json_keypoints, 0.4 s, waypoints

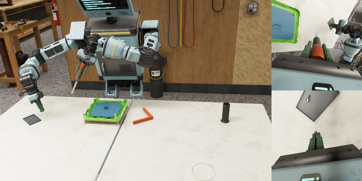R 462 -419 76, 1 24 -97, -97 -25 -7, 3. L 395 -144 311, 2 -49 -87, 0 -87 49, 35. Base. Camera 1838 442 868, -89 -16 -42, -15 99 -7
{"right": {"points": [461.1, -447.8, 192.4, 472.8, -416.3, 76.6, 450.8, -422.1, 75.1]}, "left": {"points": [392.6, -85.1, 415.5, 394.9, -168.0, 324.6, 394.7, -120.5, 297.6]}, "base": [0.0, 0.0, 0.000]}

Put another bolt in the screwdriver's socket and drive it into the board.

{"right": {"points": [448.4, -436.1, 192.2, 455.4, -388.3, 81.9, 441.4, -402.0, 76.9]}, "left": {"points": [392.3, -87.3, 409.6, 394.5, -155.7, 310.5, 394.4, -138.0, 300.4]}, "base": [0.2, 0.0, 0.000]}
